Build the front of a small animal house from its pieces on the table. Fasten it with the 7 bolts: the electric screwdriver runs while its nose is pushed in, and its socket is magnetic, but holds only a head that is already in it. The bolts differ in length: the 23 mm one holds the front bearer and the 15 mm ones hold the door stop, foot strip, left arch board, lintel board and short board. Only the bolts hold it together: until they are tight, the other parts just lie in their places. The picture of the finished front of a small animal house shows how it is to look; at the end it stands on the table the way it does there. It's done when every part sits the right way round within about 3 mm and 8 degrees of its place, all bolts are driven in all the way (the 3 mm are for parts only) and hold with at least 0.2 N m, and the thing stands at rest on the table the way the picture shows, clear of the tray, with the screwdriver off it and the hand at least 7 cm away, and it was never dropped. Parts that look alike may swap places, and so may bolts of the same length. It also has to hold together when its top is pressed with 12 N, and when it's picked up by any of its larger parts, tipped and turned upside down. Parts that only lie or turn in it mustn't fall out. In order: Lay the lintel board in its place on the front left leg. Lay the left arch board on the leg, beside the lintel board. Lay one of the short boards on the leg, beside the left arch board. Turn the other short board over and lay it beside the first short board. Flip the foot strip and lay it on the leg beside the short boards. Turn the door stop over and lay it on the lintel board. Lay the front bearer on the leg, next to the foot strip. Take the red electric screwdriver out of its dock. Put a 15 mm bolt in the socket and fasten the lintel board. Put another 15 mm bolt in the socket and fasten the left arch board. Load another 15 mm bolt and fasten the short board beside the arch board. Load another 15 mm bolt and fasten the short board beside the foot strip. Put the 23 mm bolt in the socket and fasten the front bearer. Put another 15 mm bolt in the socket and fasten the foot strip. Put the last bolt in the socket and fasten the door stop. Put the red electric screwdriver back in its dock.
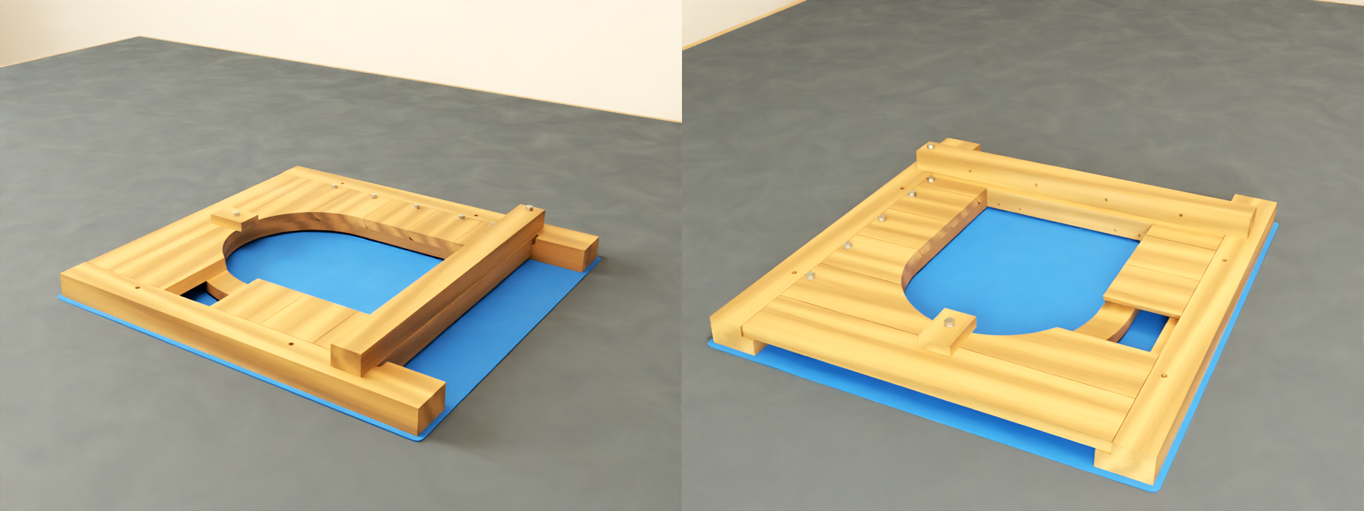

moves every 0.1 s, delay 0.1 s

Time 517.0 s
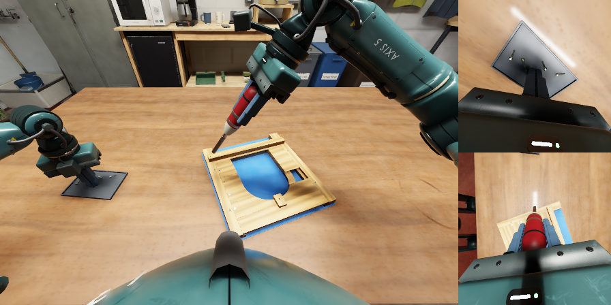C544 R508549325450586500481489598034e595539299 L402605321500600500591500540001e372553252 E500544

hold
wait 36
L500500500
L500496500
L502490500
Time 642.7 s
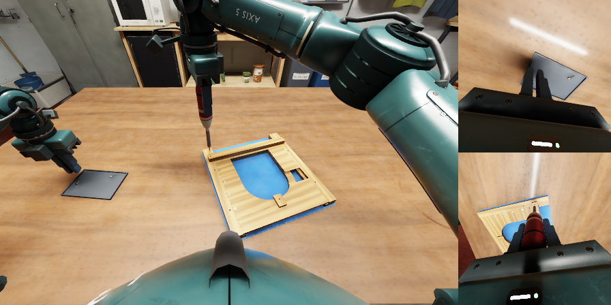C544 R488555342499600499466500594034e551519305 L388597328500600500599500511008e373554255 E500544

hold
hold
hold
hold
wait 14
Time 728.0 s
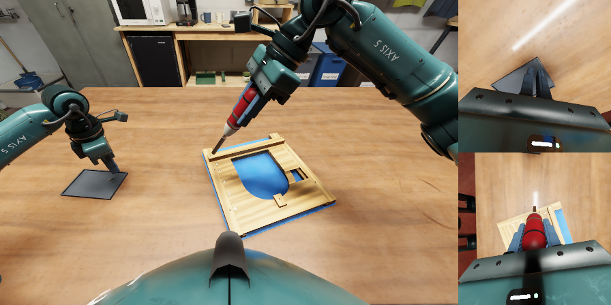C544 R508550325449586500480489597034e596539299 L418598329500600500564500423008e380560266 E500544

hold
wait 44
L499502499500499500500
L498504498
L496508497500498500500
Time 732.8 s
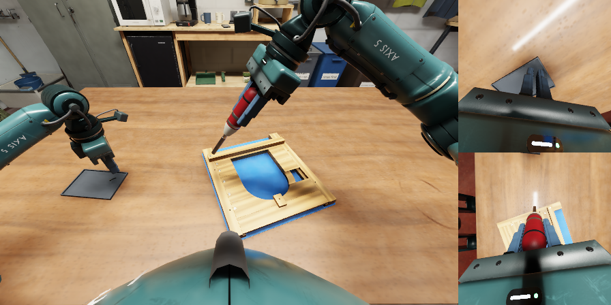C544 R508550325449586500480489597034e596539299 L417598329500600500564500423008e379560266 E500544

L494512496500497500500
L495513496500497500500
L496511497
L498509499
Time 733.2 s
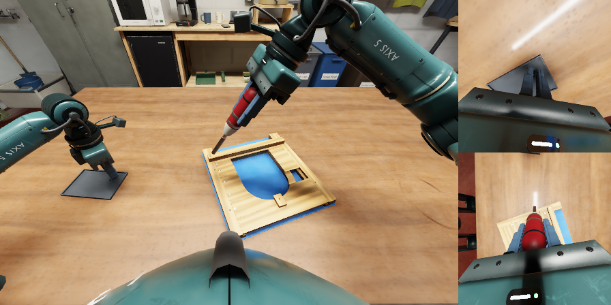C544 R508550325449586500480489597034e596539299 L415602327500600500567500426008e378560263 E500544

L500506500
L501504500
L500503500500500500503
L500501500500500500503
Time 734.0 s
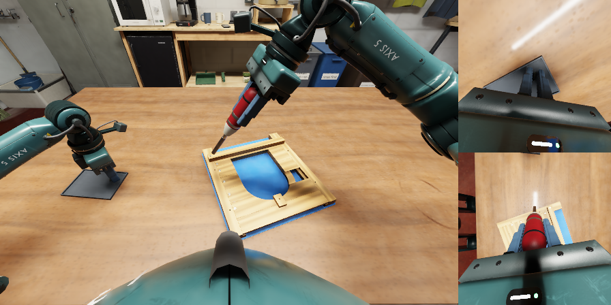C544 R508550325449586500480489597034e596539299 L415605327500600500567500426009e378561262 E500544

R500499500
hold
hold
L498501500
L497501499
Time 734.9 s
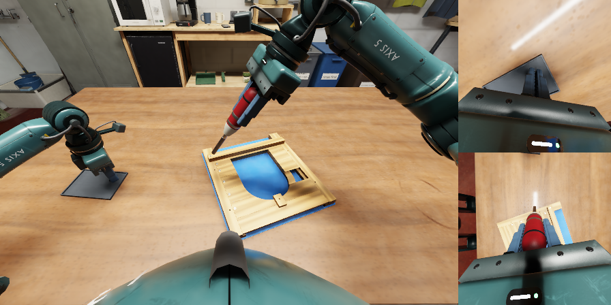C544 R508550325449586500480489597034e596539299 L415605326501600500567500426002e377561261 E500544

hold
hold
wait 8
Le503508501
hold
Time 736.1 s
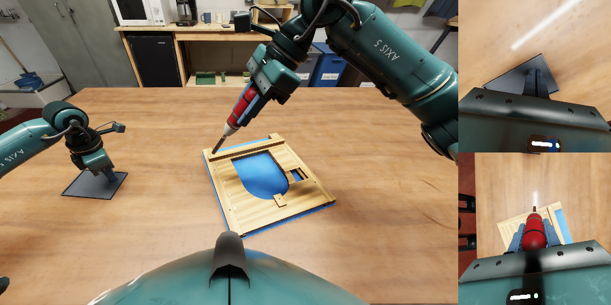C544 R508550325449586500480489597034e596539299 L414605326500600500567500426001e377561261 E500544

hold
hold
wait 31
L500497501
L500492501
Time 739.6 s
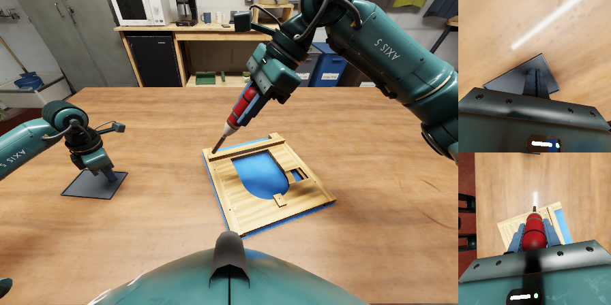C544 R508549325449586500480489597034e596538299 L414605326500600500567500426001e378562261 E500544

L501485500500502500500
L503481499500504499500
L506481500500509498500
L510483501500516496500
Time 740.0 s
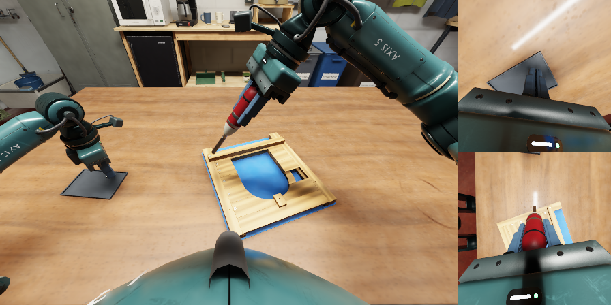C544 R508549325449586500480489597034e596538299 L415599326501600500565500424001e378561262 E500544

L515488500501523495500
L518493500502527494500
L519495500503529493500
L519496500503529493500
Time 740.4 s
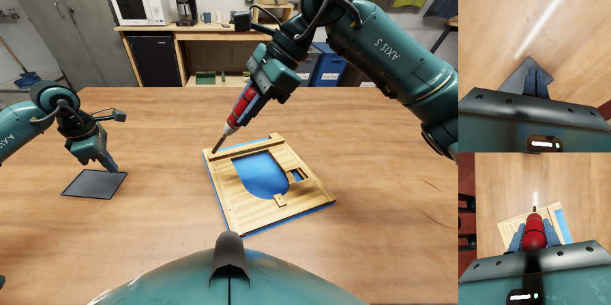C544 R508549325449586500480489597034e596538299 L421594326508600500538497407001e379560264 E500544

L520496500504529493500
L520495500505529493500
L520495500506529493500
L520496501507530493500
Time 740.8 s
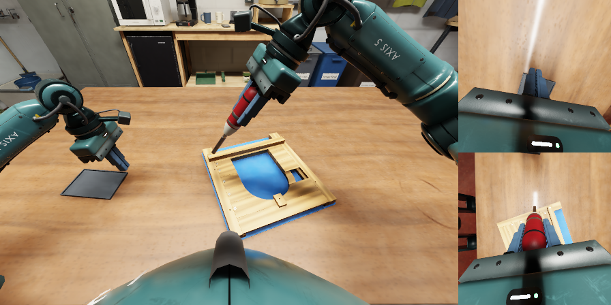C544 R508549325449586500480489597034e596538299 L430592326518598500494501400001e380562266 E500544

L520497501507529493500
L519497501508528492500
L519496500509529493500
L519496499510529493500
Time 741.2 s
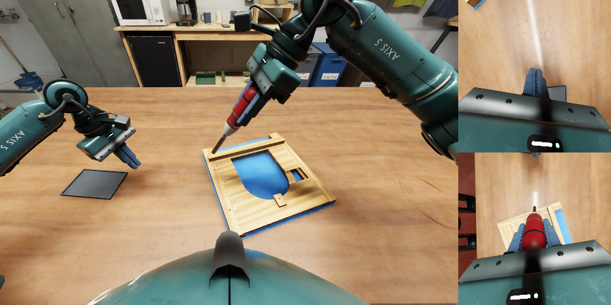C544 R508549325449586500480489597034e596538299 L438590326529596500452514413001e382563268 E500544

L519495499510528493500
L520495499511527493500
L520495499512527493500
L519495499513527493500
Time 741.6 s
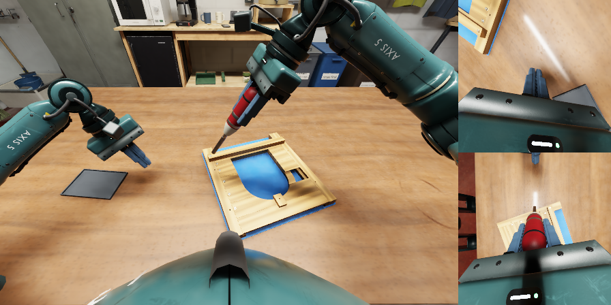C544 R508549325449586500480489597034e596538299 L447588326539592500423532444001e384565270 E500544

L519495499513527493500
L519495499514527493500
L518495500515526493500
L518495500516525493500
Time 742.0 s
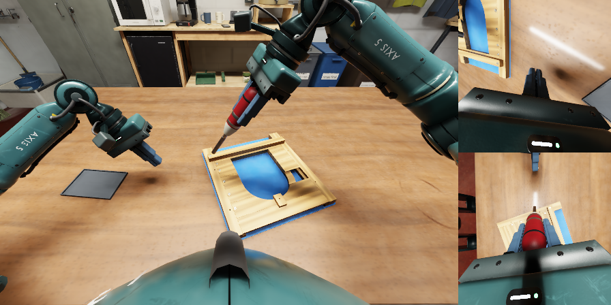C544 R508549325449586500480489597034e596538299 L456586325548588500413548487001e386568271 E500544

L519495500516525493500
L519495500516525493500
L518495500517524493500
L518495500519523493500
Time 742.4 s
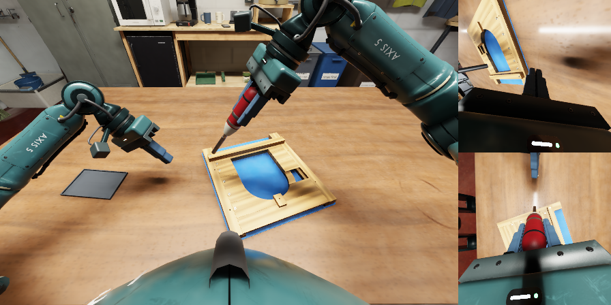C544 R508549325449586500480489597034e596538299 L464584325557582500422554532001e389570273 E500544

L519495499519523493500
L519495499519523493500
L518495500520523493500
L518495500521522493500
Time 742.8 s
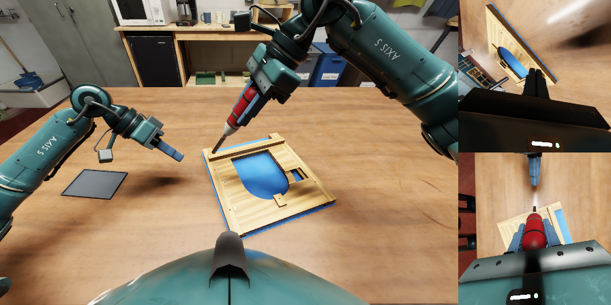C544 R508549325449586500480489597034e596538299 L472582325566575500446547570001e391574274 E500544

L519494500521521493500
L519494500521520493500
L519495500521519493500
L518496500520517494500
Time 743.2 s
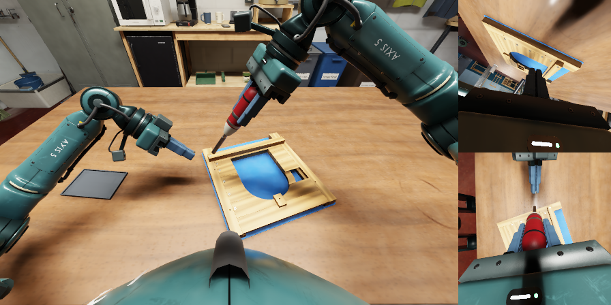C544 R508549325449586500480489597034e596538299 L480579325573568500477524594001e395577276 E500544

L517499500516513495500
L514502500511509496500
L510504500505505498500
L506503500
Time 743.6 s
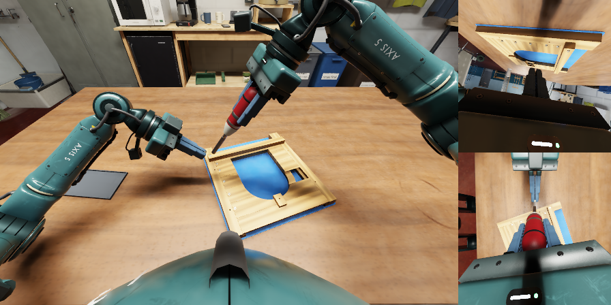C544 R508549325449586500480489597034e596538299 L487579325579562500499501600001e399581277 E500544

L503502500501500500500
hold
hold
hold
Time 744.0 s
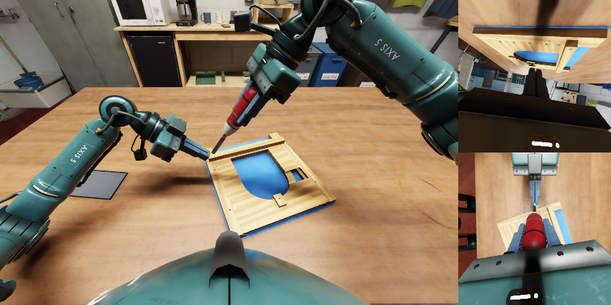C544 R508549325449586500480489597034e596538299 L489580325579561500500499600001e400582277 E500544

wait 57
L502500500
L504501500
L506500499
L506499499
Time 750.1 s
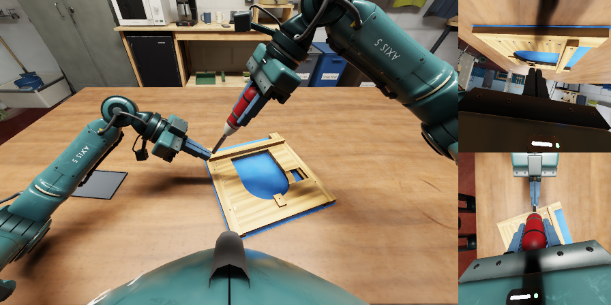C544 R508549325449586500480489597034e596538299 L490580325579561500500499600001e401582277 E500544

L504498499
L502497500
L502496500
L502495500
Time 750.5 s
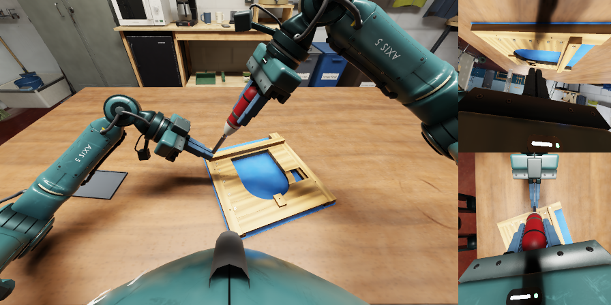C544 R508549325449586500480489597034e596538299 L492579325579562500500499600001e402582278 E500544

L503494500
L504493500
hold
hold
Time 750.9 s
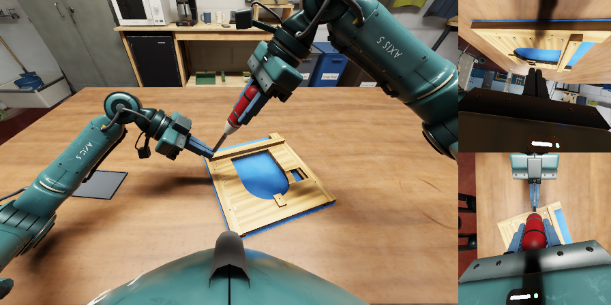C544 R508549325449586500480489597034e596538299 L492578325578563500500500600001e402581279 E500544

hold
hold
L501499500
L500500500
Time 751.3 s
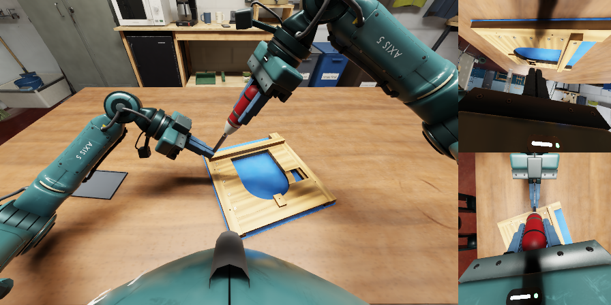C544 R508549325450586500480489597034e596538299 L492578325578562500500500600001e402581280 E500544

L499501500
L499501500
hold
hold
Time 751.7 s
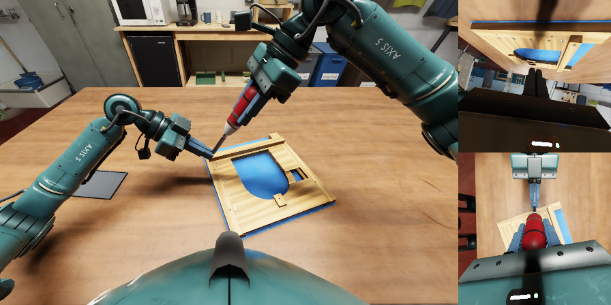C544 R508549325449586500480489597034e596538299 L492579325579562500500499600001e402581279 E500544

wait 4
Le490487501
hold
hold
hold
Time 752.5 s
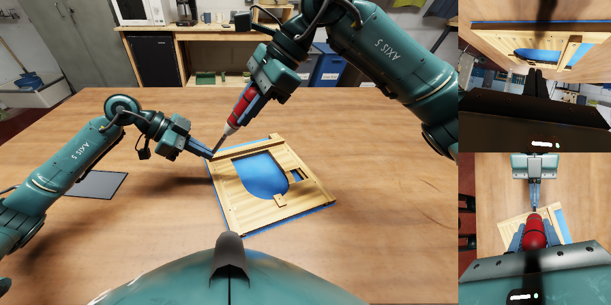C544 R508549325449586500480489597034e596538299 L492579325579562500500499600001e399578279 E500544

hold
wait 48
L500500500500500500514
L500500500500500500505
L500500499500500500503
